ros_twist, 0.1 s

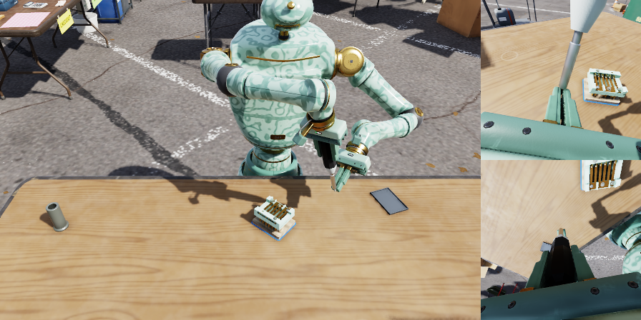R 561 85 1069, -13 29 -95, -61 -78 -16, 33. L 529 143 914, 70 -53 -47, -66 -74 -14, 4. Base. Camera 1357 -170 1695, -78 1 -63, 2 100 0

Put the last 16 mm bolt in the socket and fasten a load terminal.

right_twist: {linear: {x: 0.000, y: 0.000, z: 0.000}, angular: {x: 0.00, y: 0.00, z: 0.00}}
right_gripper: {position: 0.000}
left_twist: {linear: {x: 0.000, y: 0.000, z: 0.000}, angular: {x: 0.00, y: 0.00, z: 0.00}}
left_gripper: {position: 0.000}
cmd_vel: {linear: {x: 0.000, y: 0.000}, angular: {z: 0.00}}
